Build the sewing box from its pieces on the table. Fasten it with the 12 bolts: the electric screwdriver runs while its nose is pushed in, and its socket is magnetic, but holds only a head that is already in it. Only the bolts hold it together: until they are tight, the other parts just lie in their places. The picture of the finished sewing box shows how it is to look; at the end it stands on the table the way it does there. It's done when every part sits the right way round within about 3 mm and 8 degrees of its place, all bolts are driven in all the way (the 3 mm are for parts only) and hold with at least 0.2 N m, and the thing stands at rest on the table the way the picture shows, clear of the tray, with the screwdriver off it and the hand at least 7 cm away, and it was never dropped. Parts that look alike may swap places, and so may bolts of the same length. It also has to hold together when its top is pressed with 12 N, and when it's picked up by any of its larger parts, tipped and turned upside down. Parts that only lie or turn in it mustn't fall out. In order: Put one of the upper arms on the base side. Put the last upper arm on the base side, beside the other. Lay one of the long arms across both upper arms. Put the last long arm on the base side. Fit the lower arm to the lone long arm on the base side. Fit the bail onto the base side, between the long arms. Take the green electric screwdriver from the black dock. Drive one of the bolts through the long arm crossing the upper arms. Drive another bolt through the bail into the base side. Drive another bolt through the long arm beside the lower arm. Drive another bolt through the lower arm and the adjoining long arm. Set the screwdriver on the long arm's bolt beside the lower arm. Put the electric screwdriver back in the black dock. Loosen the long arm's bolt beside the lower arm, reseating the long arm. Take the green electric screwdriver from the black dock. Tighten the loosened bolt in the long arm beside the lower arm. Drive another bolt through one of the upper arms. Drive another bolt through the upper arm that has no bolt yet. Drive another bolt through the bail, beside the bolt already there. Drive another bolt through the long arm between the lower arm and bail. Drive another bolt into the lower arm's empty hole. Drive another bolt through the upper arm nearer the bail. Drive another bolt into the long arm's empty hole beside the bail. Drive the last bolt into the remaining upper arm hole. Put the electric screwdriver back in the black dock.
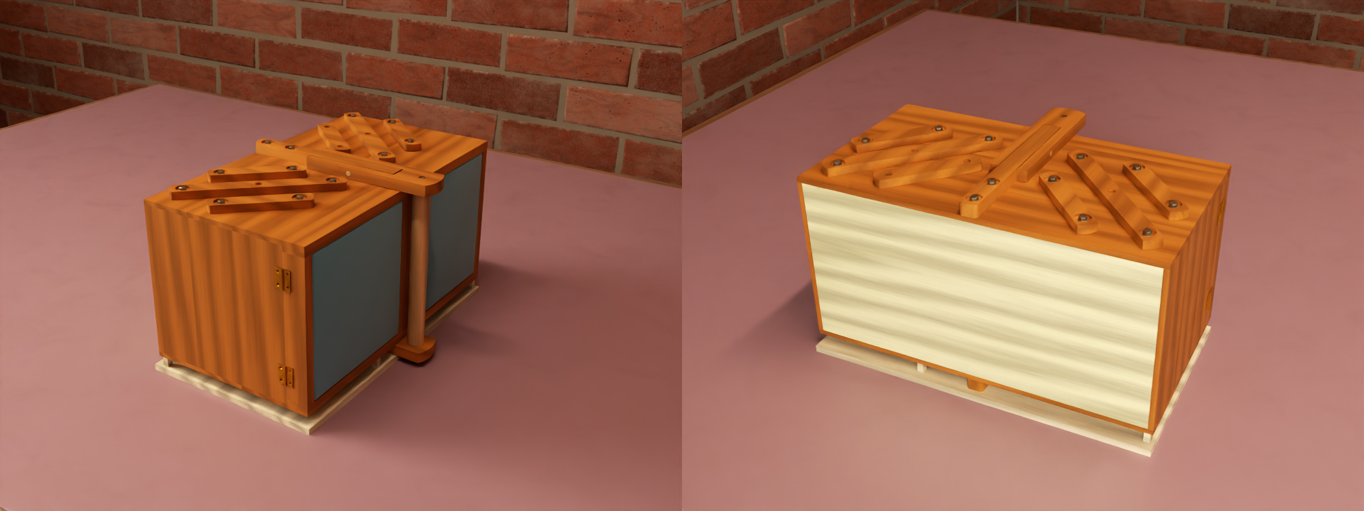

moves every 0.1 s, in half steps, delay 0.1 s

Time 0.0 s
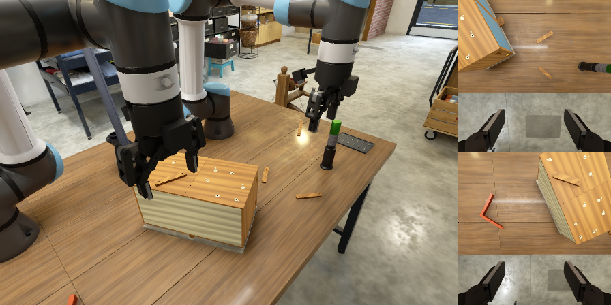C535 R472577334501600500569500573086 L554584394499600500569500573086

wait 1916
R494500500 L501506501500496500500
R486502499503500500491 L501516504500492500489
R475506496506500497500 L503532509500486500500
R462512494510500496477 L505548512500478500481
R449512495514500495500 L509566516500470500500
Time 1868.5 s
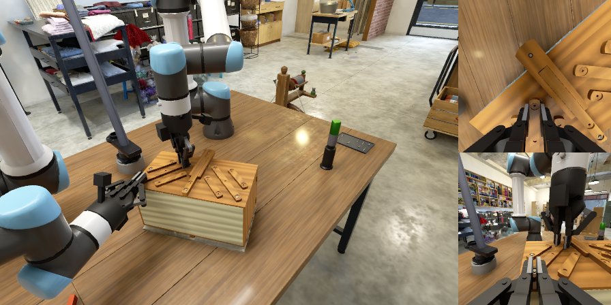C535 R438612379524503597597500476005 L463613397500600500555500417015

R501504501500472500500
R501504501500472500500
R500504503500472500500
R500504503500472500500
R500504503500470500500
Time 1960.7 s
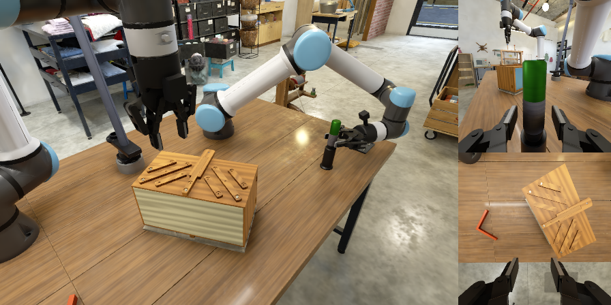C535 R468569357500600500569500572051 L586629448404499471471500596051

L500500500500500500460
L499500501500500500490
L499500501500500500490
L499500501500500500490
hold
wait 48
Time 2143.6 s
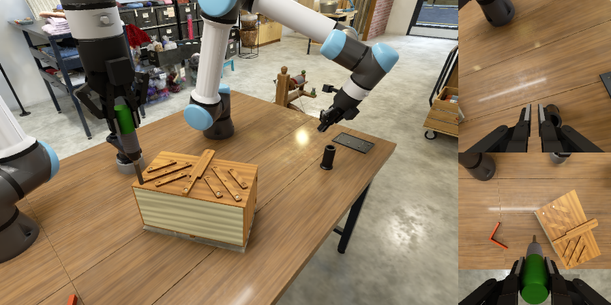C535 R446563361501600500569500572031 L579619453464590524583520553010

L561528536504452513500
L543518526503466509500
L515508510501486504500
hold
hold
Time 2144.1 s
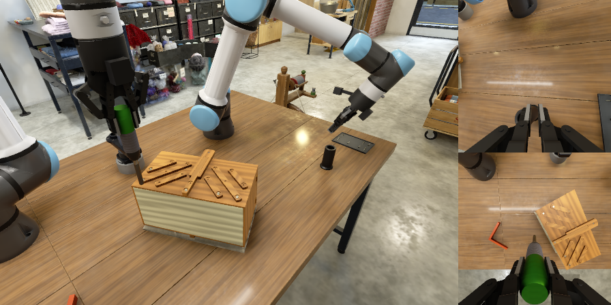C535 R446563361500600500569500572031 L589624459451586513562524575010

hold
hold
L500500500
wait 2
L508502506501494501500
R499498501 L532514520504476507500
L551524532504458513500
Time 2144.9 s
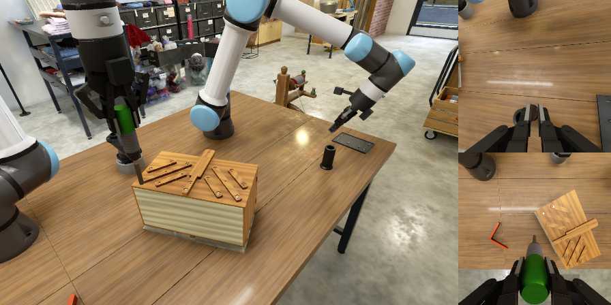C535 R446563361500600500569500572031 L591624460450585512559524578010

L559528538505450514500
L561526539506450516500
L559526540505450517500
R500498500 L559526540504450519500
L564524539505452520500
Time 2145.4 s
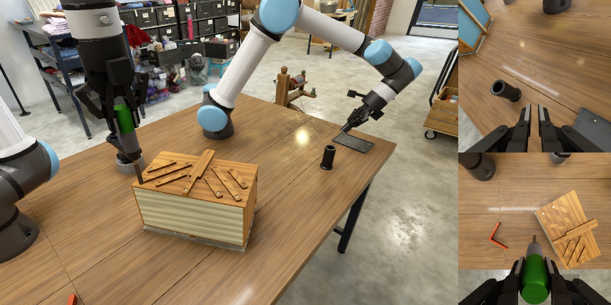C535 R446563361501600500569500572031 L609632471436576487508524597010

L562524538505452520500
L562526541505450520500
L562526541505452520500
L564528539505452523500
L562526538505452523500
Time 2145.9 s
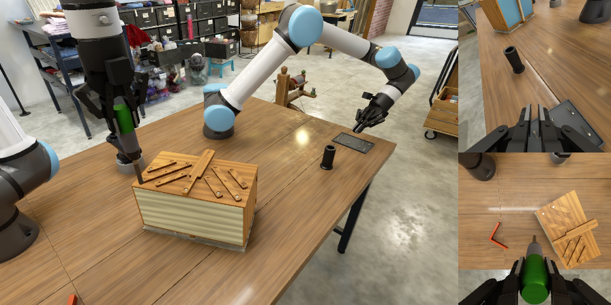C535 R446563361501600500569500572031 L626638482434564461461515591010

L561528539502454523500
L555526533501458521500
L544530527502464520500
L533528518501472516500
L519526509501480510500
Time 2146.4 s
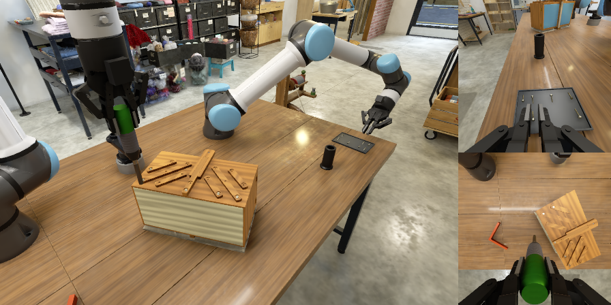C535 R446563361501600500569500572031 L639645490440554441431502572010

L508522503500488506500
L500516500
L497512497
hold
hold
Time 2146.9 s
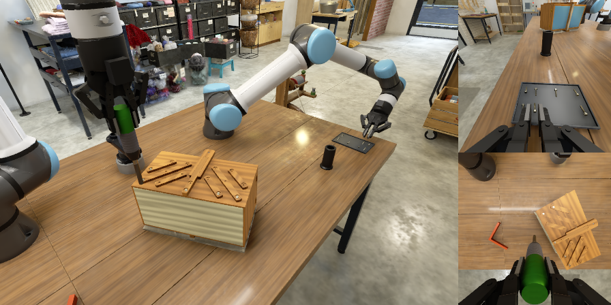C535 R446563361500600500569500572031 L641650490443552437426500567010

hold
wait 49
L499502499
L496504498
L493506495
L492510491501498499500
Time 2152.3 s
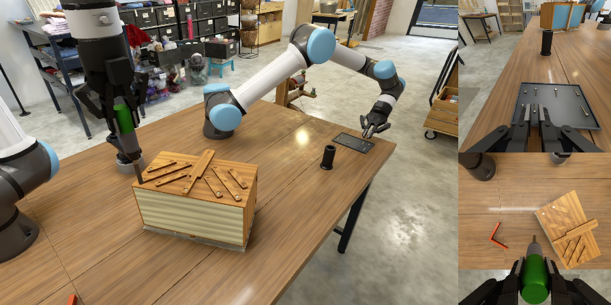C535 R446563361500600500569500572031 L640651490443552437426500567010

L490512490
L492512491
L495512494
L497508497
L499506499
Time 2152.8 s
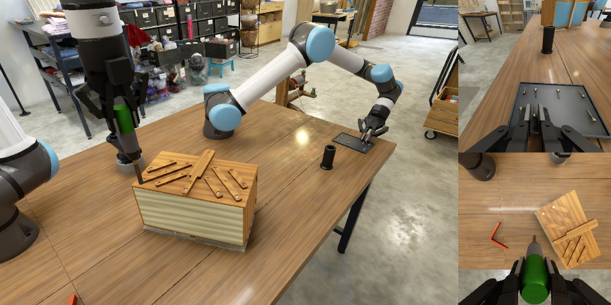C535 R446563361500600500569500572031 L638654488444553437425500566010

L499504499
hold
hold
L499502499500500500495
L499502499500500500495
L500502500500500500494
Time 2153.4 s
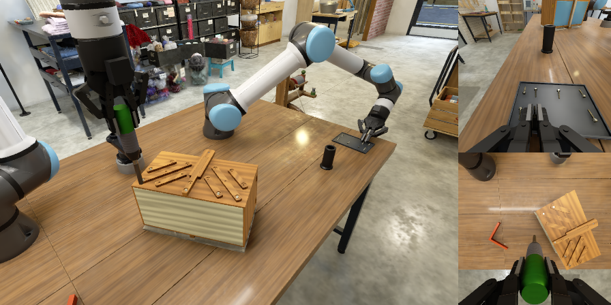C535 R446563361500600500569500572031 L638654488444553436425500566006

hold
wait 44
L500500500
L500496500
L497484497499502499500
L493474493497504497500
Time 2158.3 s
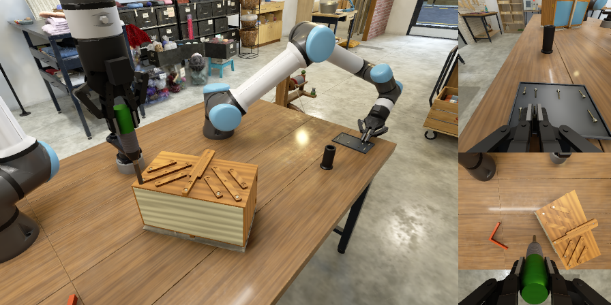C535 R446563361500600500569500572031 L638653488444553436425500566006

L485466487496510493500
L474460478493516487500
L460456466488526481500
L451460458484532477500
L445462453484538474500
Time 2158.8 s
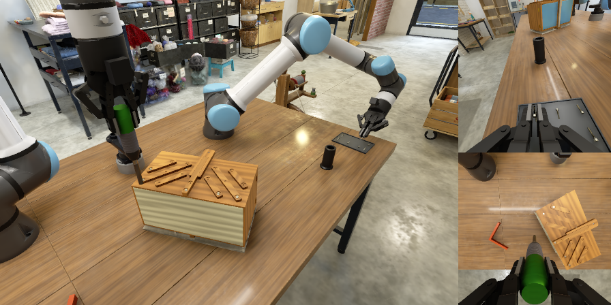C535 R446563361500600500569500572031 L631643481441555441438515577006

L442462450483542472500
L440462447480544472500
L438464448477542472500
L438464448478542474500
L438462445478544474500
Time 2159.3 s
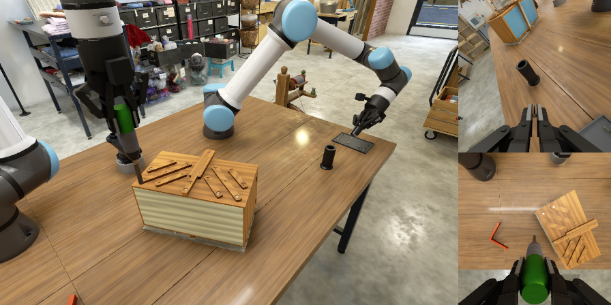C535 R446563361500600500569500572031 L614633467436561454478543588006

L437462447478546477500
L437464447477544478500
L438462445477544478500
L440462447477546478500
L440462447475546479500
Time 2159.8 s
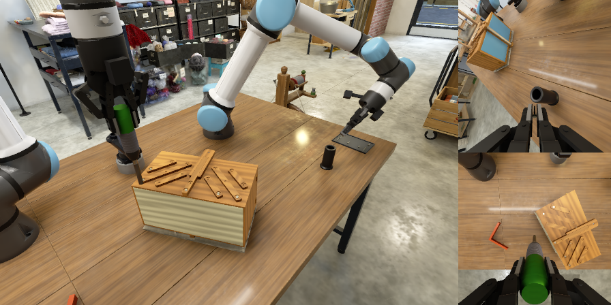C535 R446563361500600500569500572031 L595622451434569470531562572006

L441464445475546482500
L440462444475546482500
L437464444475546482500
L436464445475546482500
L437466447475548485500
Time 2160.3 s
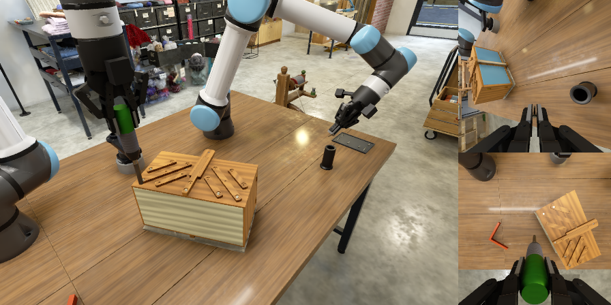C535 R446563361500600500569500572031 L580613437436574480564566538006

L437464447475548488500
L438464445475548488500
L438464445474548486500
L440464447475548488500
L438464445475548488500
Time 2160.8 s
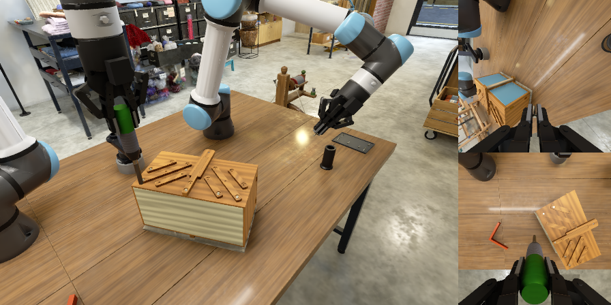C535 R446563361500600500569500572031 L562603422439579491579560488006

L438466445475550491500
L438470445475550491500
L438474445476550492500
L439478442476548492500
L436486440476550492500
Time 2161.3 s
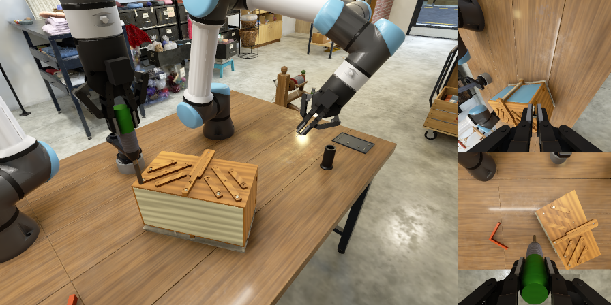C535 R446563361500600500569500572031 L543594405446584501564542435006

L434494438476550492500
L434500438475550493500
L437506441476550495500
L434508441476552495500
L434512444479550495500
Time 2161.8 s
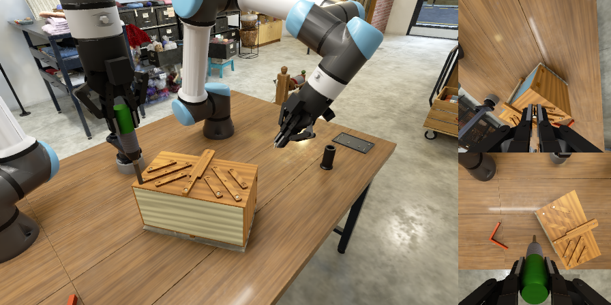C535 R446563361500600500569500572031 L527594390453588506529523407006

L437516447479548495500
L442522452480546496500
L446524457482542498500
L457528466485532498500
L467530473487524498500
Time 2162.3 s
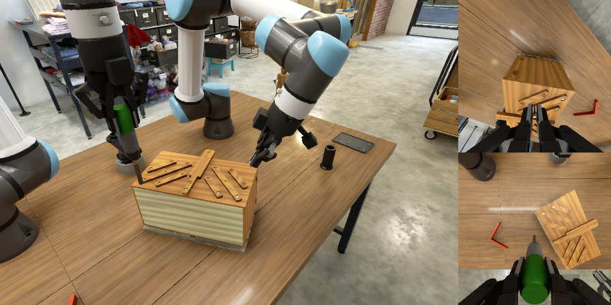C535 R446563361500600500569500572031 L510600377460591509487504401006

L482530484493514498500
L492526491497508500500
L497520497
L499512499
hold
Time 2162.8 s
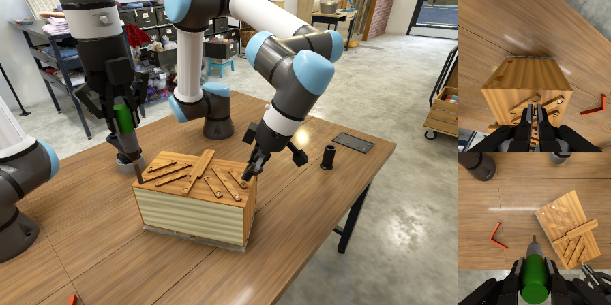C535 R446563361500600500569500572031 L507607374461592510476500403006

hold
L500500500
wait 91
L501502499
L501504499
L501506499
L501506499
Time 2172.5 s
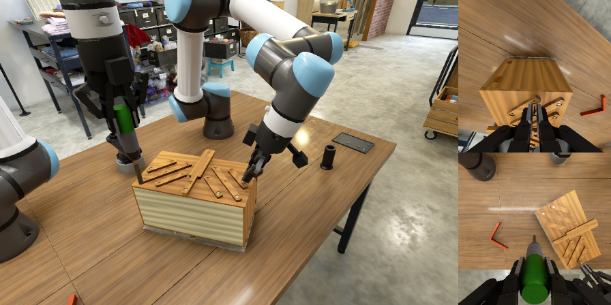C535 R446563361500600500569500572031 L507608373461592509477500403006

L503506500
L503506500
L501506499
L500506500
L500504500
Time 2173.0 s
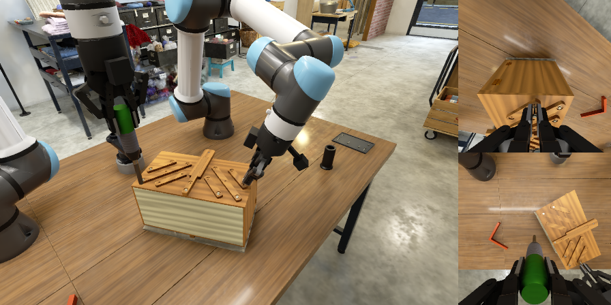C535 R446563361500600500569500572031 L507609373461592509477500403006

L500504500
L500504500
hold
L500502500
L500502500
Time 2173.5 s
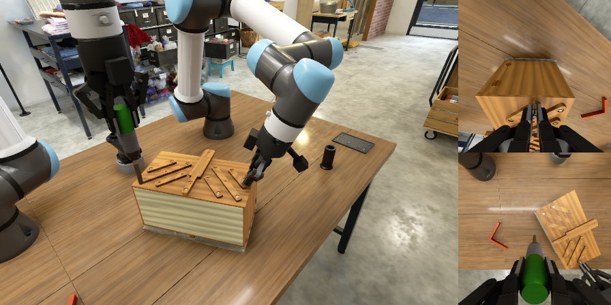C535 R446563361500600500569500572031 L507610373461592509477500403006

hold
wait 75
L500502500
hold
L500502500
L500500500500500500514
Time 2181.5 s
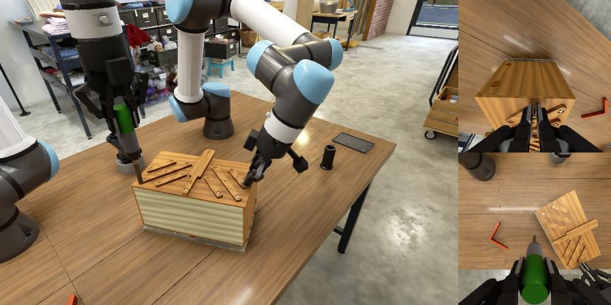C535 R446563361500600500569500572031 L507611373461592509477500403006

L500500500500500500504
hold
hold
hold
hold
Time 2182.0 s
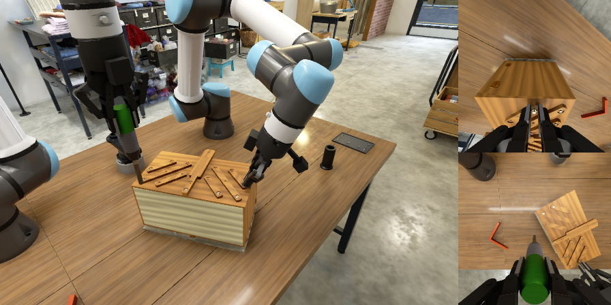C535 R446563361500600500569500572031 L507611373461592509477500403010

hold
L501498499
L501496499
L503490500
L503484500499500499500
L503476500497500494500
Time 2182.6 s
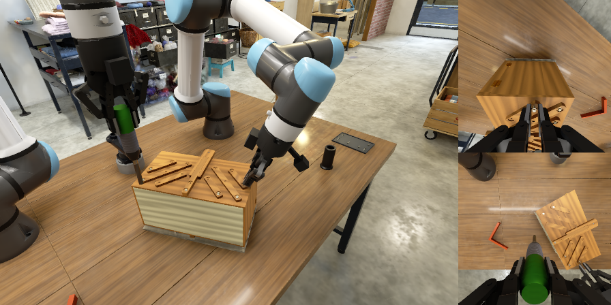C535 R446563361500600500569500572031 L508609373461592509477500403010

L500470503496502490500
L494470505494502481500
L490474510491502473497
L485480511487504463500
L482488513486506456500
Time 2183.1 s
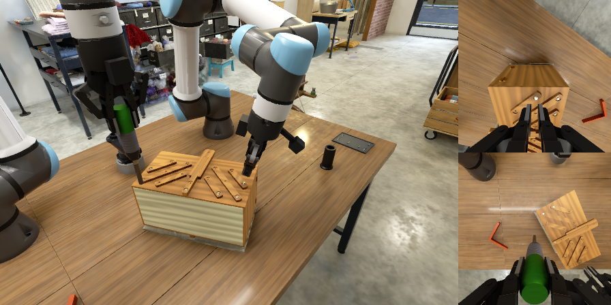C535 R446563361500600500569500572031 L507602375478597504475498403004

R504498502 L481492518484506450500
R514498503 L481494518482506448500
R528498507 L479494519484506447500
R542500510 L479494519484504447495
R556500513 L479492519482504448500
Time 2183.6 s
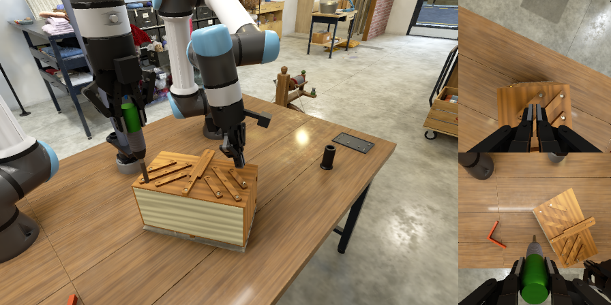C535 R450563362500600500569500572031 L501600379523597489468497405000

R573500517 L478494520482506448500
R581500517 L479496519484506447500
R586500519 L481496518484506450500
R587500518 L482500516486504456500
R590504515 L488506514489504461500
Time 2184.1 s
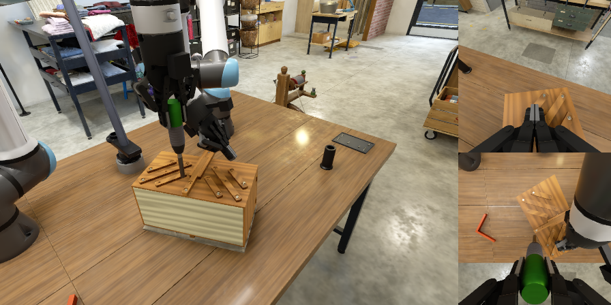C535 R474563367500600499569501572031 L496598385565570471461498408000

R589506516 L494514508493502471500
R584510517 L498520504494500481500
R581512517 L503522500496500490500
R577514516 L504524499
R566518512 L503520497
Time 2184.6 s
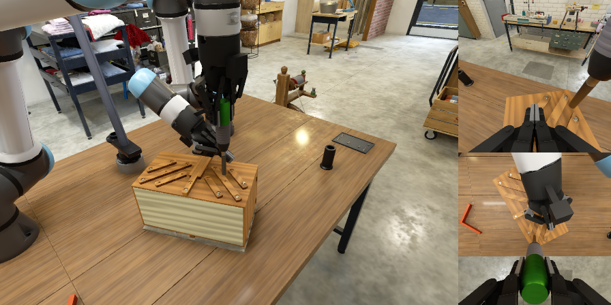C535 R495566371500600500569500572031 L495602386574558467460500408000

R552522509 L503512497
R535522506
R518518502
R508512500
R503508500
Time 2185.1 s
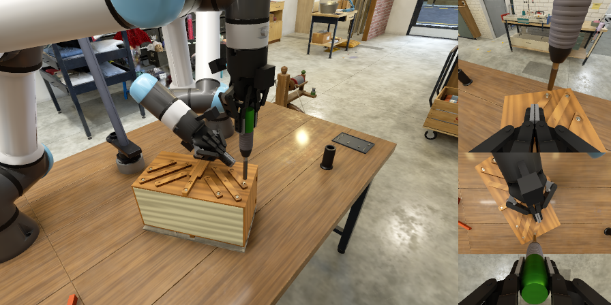C535 R506571373500600500569500572031 L496605386575558467460500408000

R500504500
hold
hold
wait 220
L503504500
L503506500
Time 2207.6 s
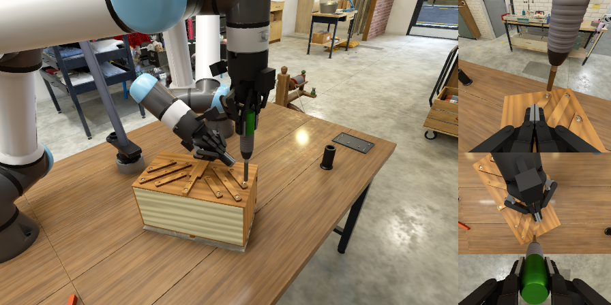C535 R506572373500600500569500572031 L496605386575558467460500408000

L504512499
L507514496
L509516495
L507514496
L506512497
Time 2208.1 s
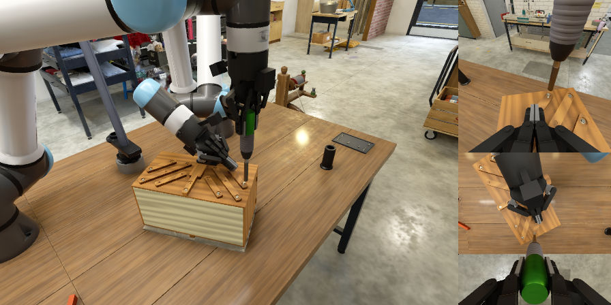C535 R506572373500600500569500572031 L497608385575558467460500408000

L503510497
L501508499
L500506500
L500504500
L500504500
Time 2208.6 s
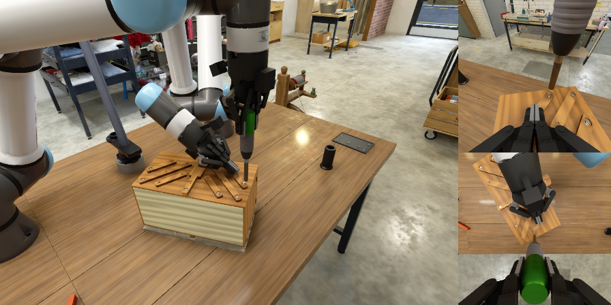C535 R506572373500600500569500572031 L498610384575558467460500408000

hold
L499504501501500499500
hold
hold
hold
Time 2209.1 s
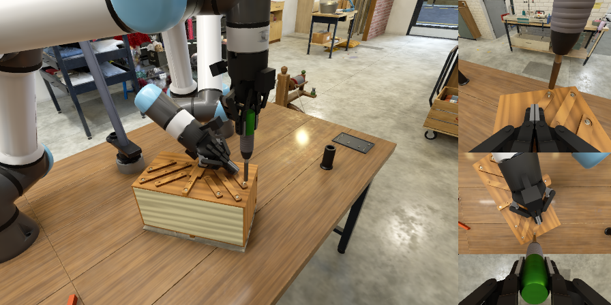C535 R506572373500600500569500572031 L498611384575557467460500408000

hold
hold
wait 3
R500500500
R498502504
R497506506
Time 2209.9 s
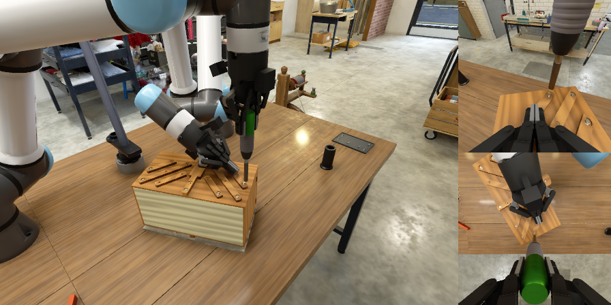C535 R506573373500600500569500572031 L498611384575557467460500408000

R497508506
R496508504
R497504503
R500502500
R501504499
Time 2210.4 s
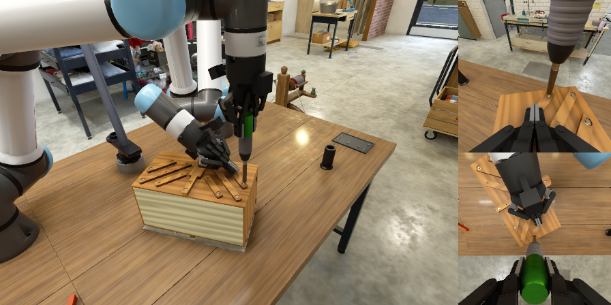C535 R505574374501600500569500572031 L498611384575557467460500408000

R499504499
hold
R500502500
hold
R500502500
